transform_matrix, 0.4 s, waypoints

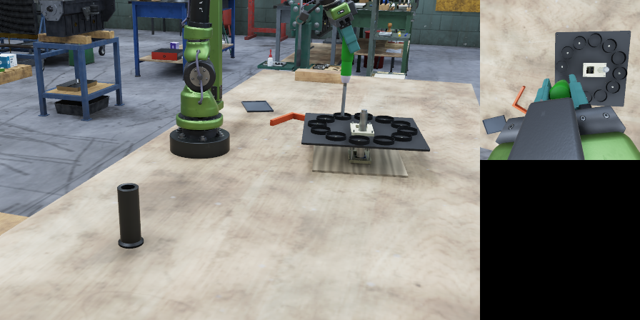R 386 170 290, 42 16 -90, 34 -94 -1, 37. Camera 563 -1418 504, -28 90 -33, 95 30 1
matrix: 0.842 0.343 0.416 0.386 0.305 -0.939 0.158 0.170 0.445 -0.006 -0.896 0.290; gripper: 0.037

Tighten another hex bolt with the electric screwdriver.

matrix: 0.842 0.343 0.416 0.386 0.302 -0.939 0.163 0.170 0.447 -0.011 -0.895 0.283; gripper: 0.026
